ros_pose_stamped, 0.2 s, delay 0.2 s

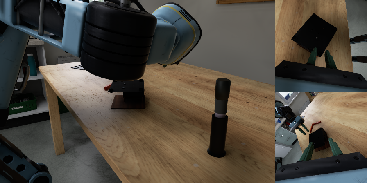R 493 -196 207, 24 82 -51, 81 -47 -37, 52. L 449 71 123, -10 -56 -82, -99 17 0, 27. Base. Camera 50 -855 356, 46 83 -31, 87 -49 -2
right_pose: {position: {x: 0.4931, y: -0.1961, z: 0.2067}, orientation: {x: -0.793, y: -0.356, z: -0.321, w: 0.375}}
right_gripper: {position: 0.0518}
left_pose: {position: {x: 0.4491, y: 0.0709, z: 0.1233}, orientation: {x: 0.615, y: -0.729, z: 0.191, w: 0.230}}
left_gripper: {position: 0.0265}
base: {forward: 0.0000, left: 0.0000, turn_left: 0.000}

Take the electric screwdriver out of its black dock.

right_pose: {position: {x: 0.4956, y: -0.2910, z: 0.2211}, orientation: {x: -0.905, y: -0.262, z: -0.180, w: 0.282}}
left_pose: {position: {x: 0.4496, y: 0.0707, z: 0.1278}, orientation: {x: 0.615, y: -0.729, z: 0.192, w: 0.230}}
base: {forward: 0.0000, left: 0.0001, turn_left: 0.000}
